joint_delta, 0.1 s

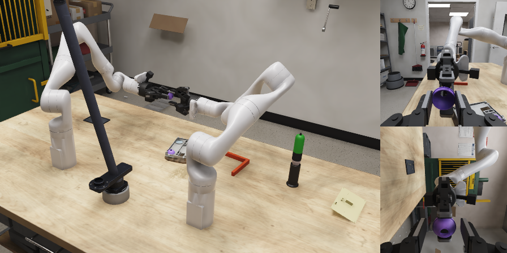R joints -11 72 -43 97 -85 50 -106, 533 101 196, 3 100 0, 0 0 100, 51. L joints -32 67 -30 94 -61 74 149, 539 141 197, 0 -100 0, -100 0 0, 34. Camera -912 -861 917, 77 46 -45, 52 -85 2

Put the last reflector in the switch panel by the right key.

R500500500500500500500490 L500500500500500500500491
